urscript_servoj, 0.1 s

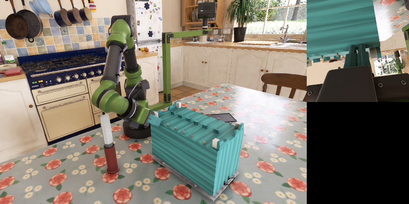R joints 43 17 0 113 -5 114 -6, 261 -84 191, -6 78 -62, -100 -9 -1, 6. Camera 718 -415 500, -75 53 -39, 59 80 -5
servoj([0.7433, 0.3037, -0.0025, 1.9645, -0.0924, 1.9864, -0.1127])
rq_move(239)

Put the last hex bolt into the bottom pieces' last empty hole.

servoj([0.7415, 0.3076, -0.0030, 1.9657, -0.0905, 1.9796, -0.1113])
rq_move(255)
